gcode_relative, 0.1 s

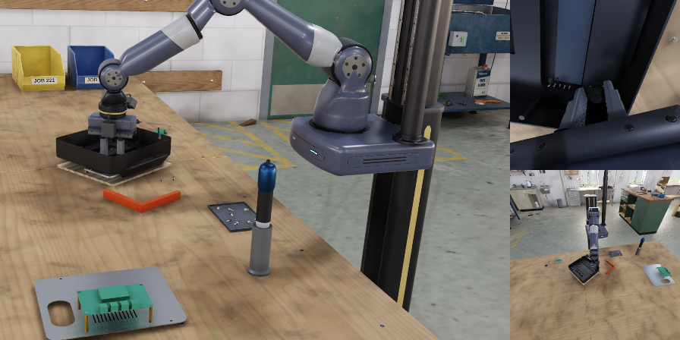R 648 -101 51, 0 0 -100, -89 47 0, 27. Base. Camera 1028 1602 664, -39 -86 -33, -92 39 8

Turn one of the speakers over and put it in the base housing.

G91 G1 X0.5 Y0.0 Z-1.0 A0.0 B0.0 C0.0 S0.0
